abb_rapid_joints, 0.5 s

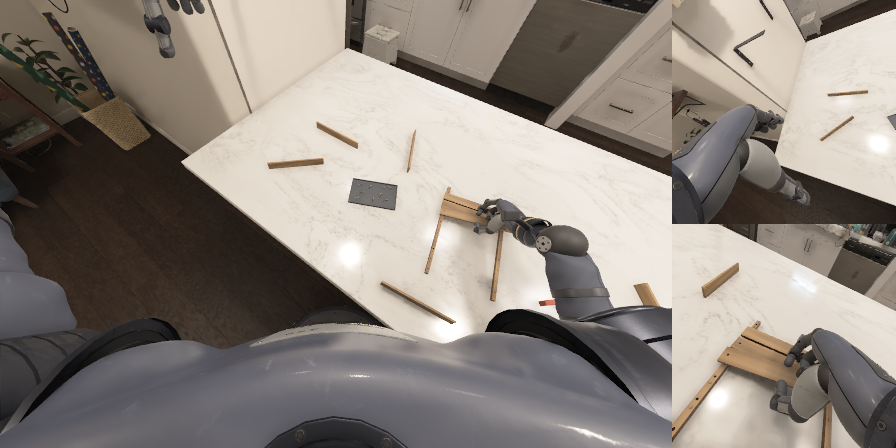R joints -28 36 24 118 43 -52 30, 416 -412 26, 22 31 -93, 91 -41 8, 11, tips 18 28 107, 17 65 108, 7 45 63, -10 43 56, -22 42 51. L joints 100 42 -52 111 77 -115 59, 477 187 464, 0 0 -100, -100 0 0, 96, tips 15 12 123, 21 -106 124, 4 -106 125, -13 -107 122, -28 -104 102. Torso joints 663. Base. Camera 114 -2 595, 46 -1 -89, -2 -100 0
T_ROB_R: MoveAbsJ [-27.8,35.8,23.8,117.8,42.8,-51.6,29.6], vmax, fine, tool0;
T_ROB_R: g_MoveTo 11.5;
T_ROB_R: Set_thumb [17.5,28.4,106.7];
T_ROB_R: Set_index [17.5,64.7,108.1];
T_ROB_R: Set_middle [6.6,45.0,62.7];
T_ROB_R: Set_ring [-10.1,42.7,55.9];
T_ROB_R: Set_little [-21.7,42.0,50.9];
T_ROB_L: MoveAbsJ [100.4,42.1,-51.6,110.8,77.5,-114.9,59.5], vmax, fine, tool0;
T_ROB_L: g_MoveTo 96.0;
T_ROB_L: Set_thumb [15.1,12.0,123.1];
T_ROB_L: Set_index [21.1,-105.7,124.2];
T_ROB_L: Set_middle [4.0,-106.2,125.3];
T_ROB_L: Set_ring [-12.5,-106.9,121.5];
T_ROB_L: Set_little [-28.1,-104.4,102.2];
Set_torso [663.1];
Set_base [0.0,0.0,0.0];

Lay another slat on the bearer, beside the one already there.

T_ROB_R: MoveAbsJ [-28.0,35.1,22.6,115.5,42.9,-49.0,27.8], vmax, fine, tool0;
T_ROB_R: g_MoveTo 0.0;
T_ROB_R: Set_thumb [17.8,34.2,104.6];
T_ROB_R: Set_index [18.3,58.0,105.8];
T_ROB_R: Set_ring [-10.7,42.3,56.5];
T_ROB_R: Set_little [-21.1,41.9,51.0];
